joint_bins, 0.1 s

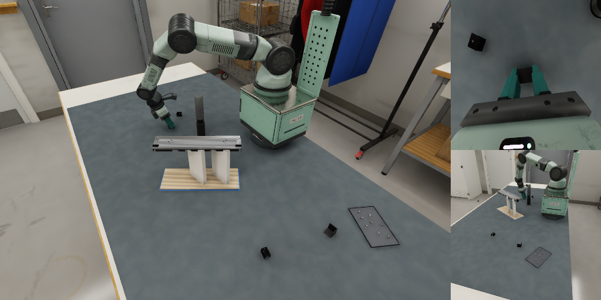R joints 21 69 -22 84 15 48 -40, 368 -338 781, -35 2 -94, 8 100 -1, 27. Camera 703 676 1482, -42 -64 -65, -84 55 0

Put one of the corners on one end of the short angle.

128 127 128 128 128 128 128 0
